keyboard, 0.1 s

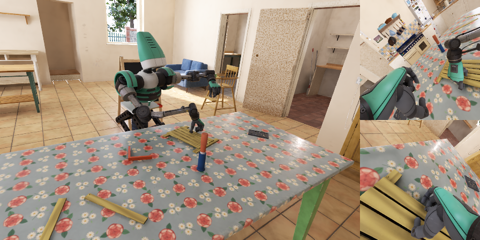R 145 653 1341, -14 98 -15, 66 21 73, 25, tips 17 19 107, 16 75 108, 6 43 74, -10 40 66, -21 39 60. L 271 416 1473, 5 96 -26, -21 27 94, 25, tips 16 -19 106, 17 -74 107, 6 -43 74, -10 -40 66, -21 -39 60. Base. Camera 1424, 2 38 92, 100 -6 0

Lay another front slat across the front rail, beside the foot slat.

R> r3 x1 L> x1
